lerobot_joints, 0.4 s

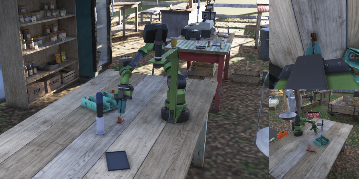R joints 50 53 84 133 -71 52 -34, 281 156 58, 0 31 -95, 100 0 0, 8. Camera -346 1702 771, 32 -89 -33, -94 -34 1
{"j1.pos": 50.5, "j2.pos": 53.0, "j3.pos": 84.3, "j4.pos": 133.1, "j5.pos": -70.8, "j6.pos": 51.7, "j7.pos": -33.8, "grip.pos": 9}

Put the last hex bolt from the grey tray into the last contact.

{"j1.pos": 49.2, "j2.pos": 53.3, "j3.pos": 82.5, "j4.pos": 133.2, "j5.pos": -71.8, "j6.pos": 50.4, "j7.pos": -32.5, "grip.pos": 0}
